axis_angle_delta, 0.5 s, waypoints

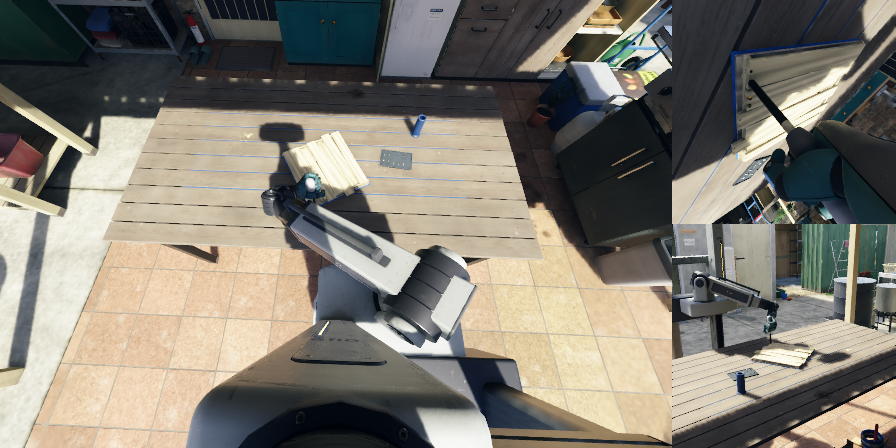R 446 219 133, 15 -97 -19, 85 23 -47, 0, tips 37 65 102, 19 31 74, 5 29 74, -8 26 68, -21 28 64. Base. Camera 9 175 884, 36 1 -93, 3 -100 0

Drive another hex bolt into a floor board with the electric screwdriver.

position: 0.0 0.0 -0.6; rotation: 0.22 -0.80 -0.56 1.0; thumb: -0.3 0.6 -0.3; index: 0.0 -0.1 -0.1; middle: 0.0 0.0 0.0; ring: 0.0 0.1 -1.4; little: 0.4 0.0 -1.0
base: 0.0 0.0 0.0
